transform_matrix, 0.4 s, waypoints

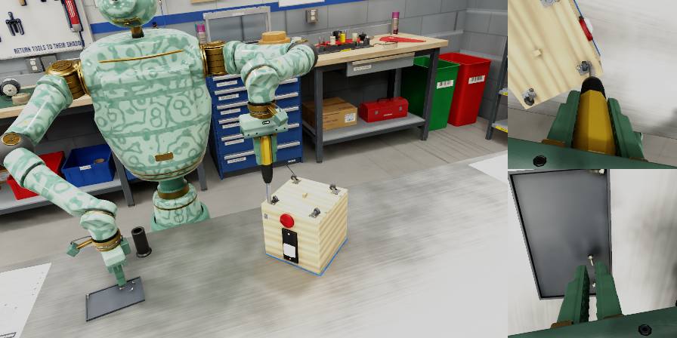R 486 -171 38, 0 0 -100, -96 -29 0, 9. L 494 265 317, -1 0 -100, 0 -100 0, 28. Base. Camera 1318 51 730, -87 19 -46, 26 96 -9
right matrix: 0.292 -0.957 0.000 0.486 -0.957 -0.292 -0.003 -0.171 0.002 0.001 -1.000 0.038; gripper: 0.009
left matrix: 1.000 0.005 -0.008 0.494 0.005 -1.000 -0.005 0.265 -0.008 0.005 -1.000 0.317; gripper: 0.028
base: 0.000 0.000 0.000

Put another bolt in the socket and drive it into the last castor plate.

right matrix: 0.275 -0.961 -0.001 0.486 -0.961 -0.275 0.006 -0.165 -0.006 0.000 -1.000 0.020
left matrix: 1.000 0.005 -0.008 0.493 0.005 -1.000 -0.006 0.266 -0.008 0.006 -1.000 0.313; gripper: 0.000
